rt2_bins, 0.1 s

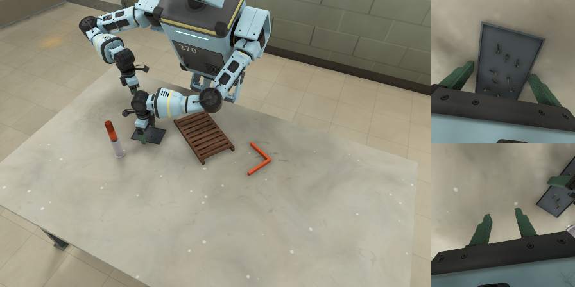R 339 -243 108, 3 5 -100, 56 82 6, 46. L 461 -100 12, 1 0 -100, -98 -20 0, 108. Base. Camera 1220 634 1118, -58 -28 -76, -44 90 0

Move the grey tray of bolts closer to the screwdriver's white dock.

0 128 128 128 128 128 128 149 128 128 128 128 128 128 0 128 128 128
